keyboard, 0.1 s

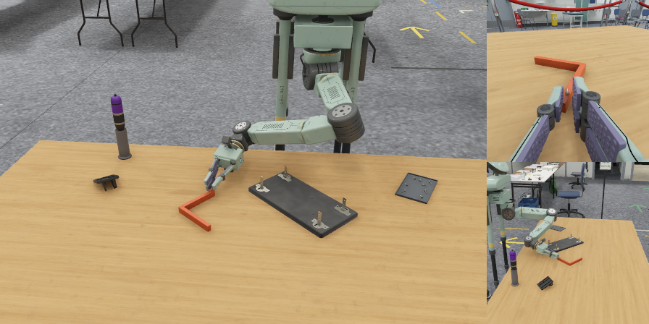R -103 752 1183, -41 26 -87, -90 0 43, 12. Base. Camera 788, 0 50 87, 100 1 0

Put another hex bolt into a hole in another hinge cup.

> s2
